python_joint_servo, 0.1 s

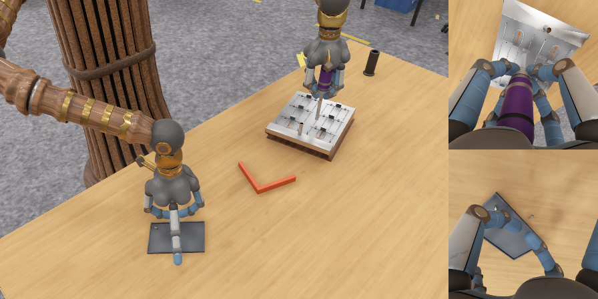R joints 49 78 -111 88 78 -68 -10, 704 -307 791, 0 0 -100, 58 81 -1, 12, tips 0 -16 163, 146 0 158, 0 16 163, -146 0 158. L joints 44 66 -78 93 63 -101 125, 745 247 959, 6 2 -100, -15 -99 -2, 19, tips 0 20 177, 21 0 177, 0 -18 177, -17 0 178. Torso joints 366. Base. Camera 1260 -660 1630, -53 51 -68, 69 72 0
right.servo_j([0.848, 1.364, -1.943, 1.532, 1.362, -1.195, -0.179])
right.gripper.move(0.012)
right.move_thumb(0.000, -0.016, 0.163)
right.move_index(0.146, 0.000, 0.158)
right.move_middle(0.000, 0.016, 0.163)
right.move_ring(-0.146, 0.000, 0.158)
left.servo_j([0.768, 1.156, -1.358, 1.631, 1.106, -1.756, 2.182])
left.gripper.move(0.019)
left.move_thumb(0.000, 0.020, 0.177)
left.move_index(0.021, 0.000, 0.177)
left.move_middle(0.000, -0.018, 0.177)
left.move_ring(-0.017, 0.000, 0.178)
torso.move(0.366)
base.move(0.000, 0.000, 0.000)

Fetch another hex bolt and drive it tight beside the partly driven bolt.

right.servo_j([0.860, 1.377, -1.952, 1.525, 1.378, -1.185, -0.470])
right.gripper.move(0.013)
right.move_thumb(0.000, -0.017, 0.163)
right.move_index(0.146, 0.000, 0.157)
right.move_middle(0.000, 0.017, 0.163)
right.move_ring(-0.145, 0.000, 0.158)
left.servo_j([0.769, 1.163, -1.331, 1.689, 1.117, -1.765, 2.228])
left.gripper.move(0.004)
left.move_thumb(0.003, 0.007, 0.170)
left.move_index(-0.012, -0.003, 0.154)
left.move_middle(0.006, 0.009, 0.158)
left.move_ring(0.002, -0.002, 0.166)
torso.move(0.367)
